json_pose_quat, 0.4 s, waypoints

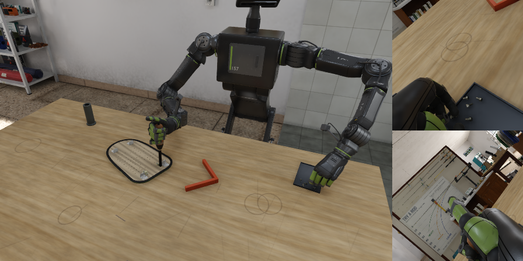R 639 -158 194, 81 59 7, 57 -81 15, 0, tips 66 95 79, 21 33 69, 6 30 61, -11 28 62, -29 44 74. L 463 384 17, -7 -13 -99, -87 50 0, 3, tips 18 -34 106, 18 -60 108, 6 -43 74, -10 -40 66, -21 -39 60. Base. Camera 1330 255 728, -78 -32 -54, -38 93 0
{"right": {"position": [0.639, -0.158, 0.194], "rotation": [0.173, -0.632, -0.260, -0.709], "gripper": 0.000, "thumb": [0.066, 0.095, 0.079], "index": [0.021, 0.033, 0.069], "middle": [0.006, 0.030, 0.061], "ring": [-0.011, 0.028, 0.062], "little": [-0.029, 0.044, 0.074]}, "left": {"position": [0.463, 0.384, 0.017], "rotation": [0.066, 0.501, -0.862, 0.039], "gripper": 0.003, "thumb": [0.018, -0.034, 0.106], "index": [0.018, -0.060, 0.108], "middle": [0.006, -0.043, 0.074], "ring": [-0.010, -0.040, 0.066], "little": [-0.021, -0.039, 0.060]}, "base": [0.000, 0.000, 0.000]}

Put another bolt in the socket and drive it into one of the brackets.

{"right": {"position": [0.640, -0.157, 0.197], "rotation": [0.175, -0.635, -0.255, -0.708], "thumb": [0.064, 0.095, 0.081], "index": [0.021, 0.035, 0.065], "middle": [0.005, 0.032, 0.058], "ring": [-0.012, 0.030, 0.057], "little": [-0.029, 0.044, 0.072]}, "left": {"thumb": [0.018, -0.034, 0.107], "little": [-0.021, -0.039, 0.059]}}
